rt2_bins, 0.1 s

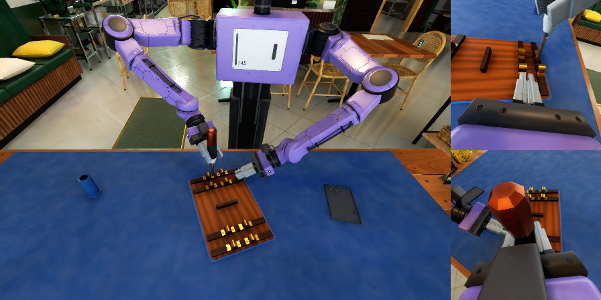R 478 -131 131, 65 55 -53, 64 -77 0, 35. L 470 -39 39, 23 -85 -47, -97 -26 0, 4. Base. Camera 989 -58 634, -74 -5 -68, -9 100 2

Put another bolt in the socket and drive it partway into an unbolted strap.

0 128 127 127 128 128 128 184 128 128 128 128 128 128 237 128 128 128
